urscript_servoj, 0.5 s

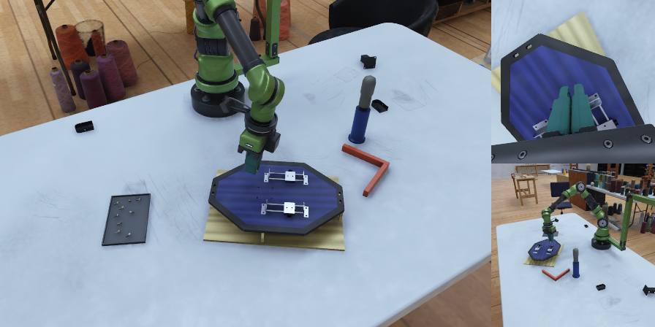R joints 38 32 34 99 -46 74 -49, 400 -108 97, -11 -8 -99, -57 82 0, 6. Camera 1015 -469 768, -64 36 -68, 49 87 -1
servoj([0.6668, 0.5592, 0.6018, 1.7272, -0.8081, 1.2831, -0.8587])
rq_move(238)

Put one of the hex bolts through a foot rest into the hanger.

servoj([0.8091, 0.5687, 0.7245, 1.8269, -0.7001, 1.0471, -1.1471])
rq_move(255)
